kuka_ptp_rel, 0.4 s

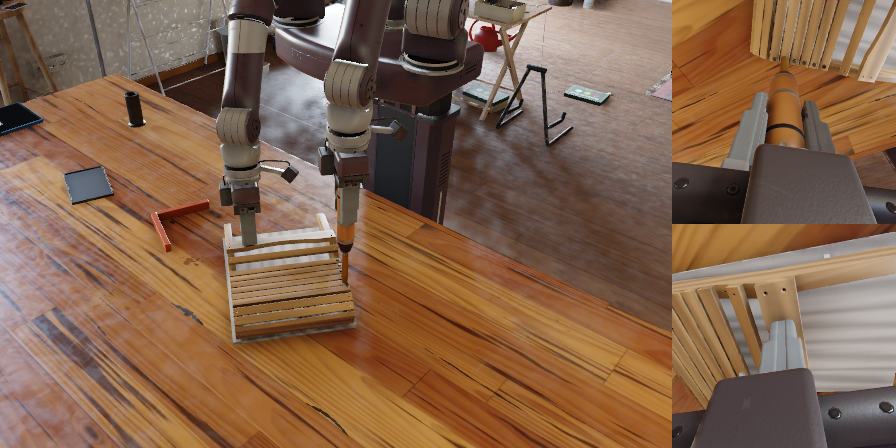R joints -32 52 41 52 6 27 63, 476 82 93, 9 12 -99, -60 -79 -15, 0. L joints 15 25 29 97 1 28 -53, 427 285 227, 1 -1 -100, -60 -80 0, 30. Torso joints 799. Base. Camera 1098 860 825, -61 -54 -58, -67 75 0

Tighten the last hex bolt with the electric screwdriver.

R: PTP_REL {A1 -0.02, A2 -0.14, A3 0.11, A4 0.12, A5 0.00, A6 -0.12, A7 0.01}
R: GRIP(0.4)
L: PTP_REL {A1 0.62, A2 -0.90, A3 -1.59, A4 -0.67, A5 -0.50, A6 3.29, A7 0.09}
L: GRIP(19.4)
